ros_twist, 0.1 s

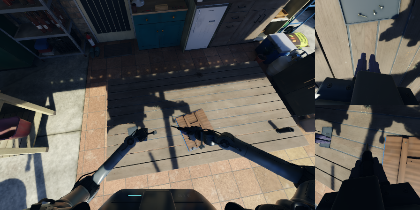R 325 -201 207, 32 47 -82, 59 -78 -21, 29. L 312 96 84, 16 -7 -99, 99 -1 16, 10. Base. Head 0 69. Camera 216 0 1003, 36 0 -93, 0 -100 0

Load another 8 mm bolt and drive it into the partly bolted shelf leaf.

right_twist: {linear: {x: 0.092, y: -0.183, z: 0.047}, angular: {x: -0.55, y: 0.31, z: 0.67}}
right_gripper: {position: 0.000}
left_twist: {linear: {x: -0.027, y: 0.128, z: -0.031}, angular: {x: 0.01, y: 0.24, z: 1.09}}
left_gripper: {position: 0.010}
cmd_vel: {linear: {x: 0.000, y: 0.000}, angular: {z: 0.00}}
head: {pan: 0.00, tilt: 0.00}
